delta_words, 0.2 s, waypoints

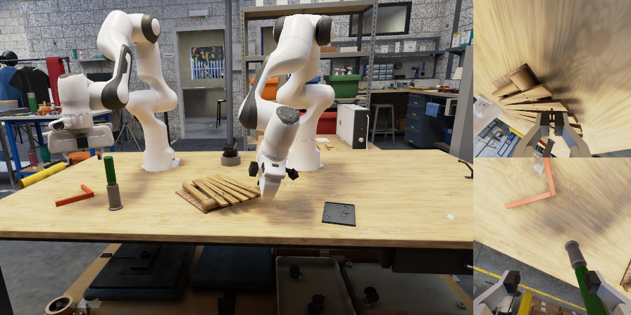R -537 257 1000, 0 100 -1, 88 0 47, 80. L 68 354 939, -25 88 40, 2 42 -91, 6. Camera 436, -1 26 96, 100 4 0

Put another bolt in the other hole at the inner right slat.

R right 0 tipaway 0 L left 42 up 3 away 7 tipnear 7 cw 8 tipleft 10 close 6
